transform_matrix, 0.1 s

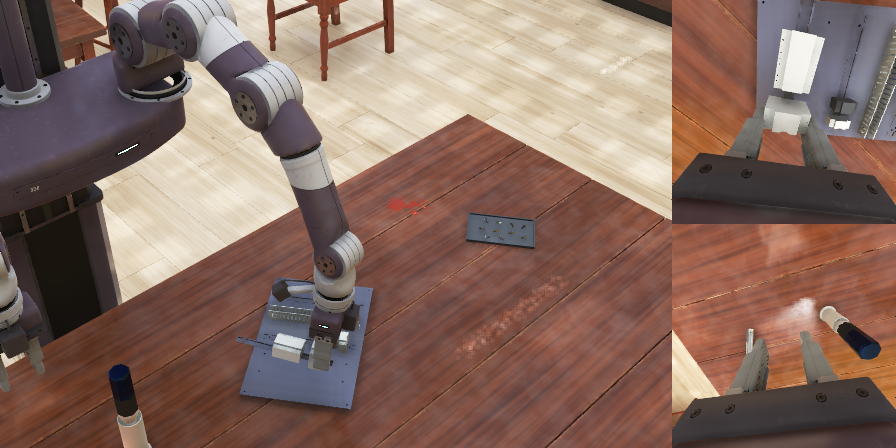R 332 -250 250, 0 0 -100, 7 100 0, 41. L 497 204 92, -4 -8 -100, -55 84 -5, 46. Base. Camera 1251 -468 1218, -57 52 -64, 67 74 1
right matrix: -0.997 0.072 -0.003 0.332 0.072 0.997 0.003 -0.250 0.003 0.003 -1.000 0.250; gripper: 0.041
left matrix: -0.836 -0.547 -0.040 0.497 -0.542 0.836 -0.085 0.204 0.080 -0.049 -0.996 0.092; gripper: 0.046
base: 0.000 0.000 0.000

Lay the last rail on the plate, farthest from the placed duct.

right matrix: -0.997 0.071 -0.004 0.333 0.071 0.997 0.001 -0.250 0.004 0.001 -1.000 0.250
left matrix: -0.793 -0.610 -0.002 0.511 -0.610 0.793 -0.014 0.224 0.010 -0.010 -1.000 0.092; gripper: 0.038
